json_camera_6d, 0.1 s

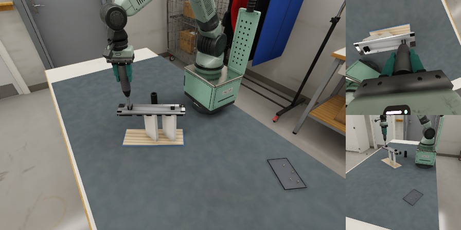R -195 -149 753, -1 77 64, -100 0 -1, 37. Camera 1482, 0 -76 -65
{"arm": {"position": [-0.195, -0.149, 0.753], "rotation": [0.011, 0.639, -0.769, -1.000, 0.003, -0.012], "gripper": 0.037}}

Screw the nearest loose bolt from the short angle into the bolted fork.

{"arm": {"position": [-0.194, -0.146, 0.755], "rotation": [0.005, 0.648, -0.761, -1.000, -0.001, -0.008], "gripper": 0.001}}
